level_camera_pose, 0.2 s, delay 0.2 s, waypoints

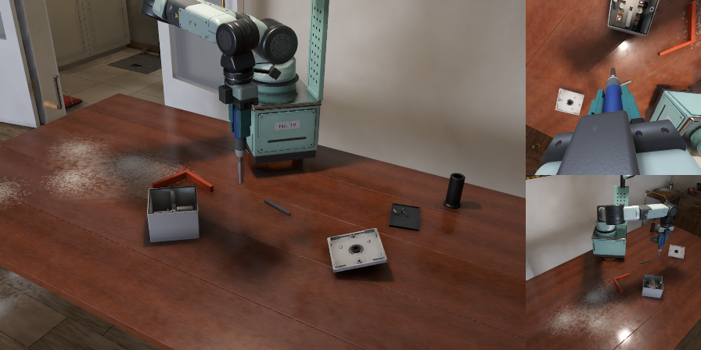R -51 537 1180, 1 100 1, -51 0 86, 30. Camera 820, 0 49 87, 100 -1 0
R487634545501600501449500586030

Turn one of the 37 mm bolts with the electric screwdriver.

R474636542501600500458500591000
